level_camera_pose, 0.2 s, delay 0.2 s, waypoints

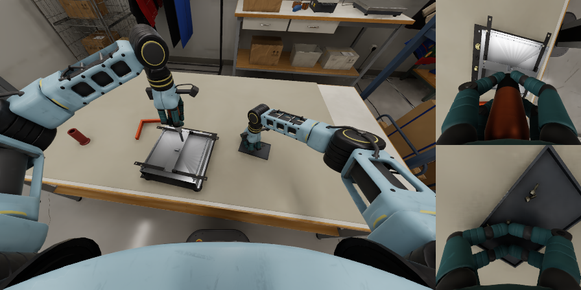R 161 623 426, -1 100 0, 35 0 -94, 0, tips 19 -6 108, 19 7 107, -19 7 108, -19 -7 108. L -142 354 346, 1 100 1, 0 1 -100, 7, tips 21 11 128, 19 -12 130, -19 -3 129, -19 7 130. Base. Head 0 55. Camera 617, 0 82 57, 100 0 0
R540656356499600500535500406000t500500500i500500500m500500500r500500500 L465589336501600501500501400007t500500500i500500500m500500500r500500500 B500500500 E500500

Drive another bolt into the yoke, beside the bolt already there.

R540657356499600500534500406000t500502500i500497499m500496498r500504498 L465588328502600499500499400000t497484491i500528483m500527480r500470479 B500500499 E497500
